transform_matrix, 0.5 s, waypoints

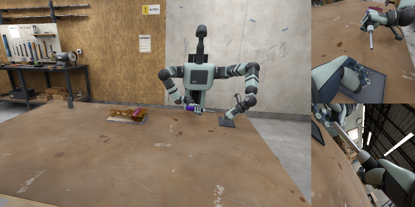R 553 -31 56, 72 9 -69, 62 36 69, 0, tips 29 53 87, 17 30 59, 4 30 58, -8 27 53. L 485 161 35, -71 -19 -68, -55 75 37, 0, tips 14 -33 90, 16 -43 92, 6 -37 53, -8 -37 47. Base. Camera 1618 -159 526, -93 -14 -34, -14 99 0
right matrix: -0.316 0.621 0.717 0.553 0.927 0.363 0.095 -0.031 -0.202 0.695 -0.690 0.056; gripper: 0.000; thumb: 0.029 0.053 0.087; index: 0.017 0.030 0.059; middle: 0.004 0.030 0.058; ring: -0.008 0.027 0.053
left matrix: -0.436 -0.552 -0.711 0.485 -0.639 0.746 -0.188 0.161 0.634 0.372 -0.678 0.035; gripper: 0.000; thumb: 0.014 -0.033 0.090; index: 0.016 -0.043 0.092; middle: 0.006 -0.037 0.053; ring: -0.008 -0.037 0.047
base: 0.000 0.000 0.000

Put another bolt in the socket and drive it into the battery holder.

right matrix: -0.317 0.623 0.715 0.552 0.927 0.363 0.095 -0.019 -0.200 0.693 -0.692 0.052; thumb: 0.029 0.055 0.086; index: 0.018 0.038 0.047; middle: 0.004 0.037 0.047; ring: -0.008 0.037 0.046
left matrix: -0.224 -0.668 -0.710 0.482 -0.767 0.570 -0.295 0.158 0.601 0.479 -0.640 0.037; thumb: 0.017 -0.045 0.084; index: 0.019 -0.030 0.082
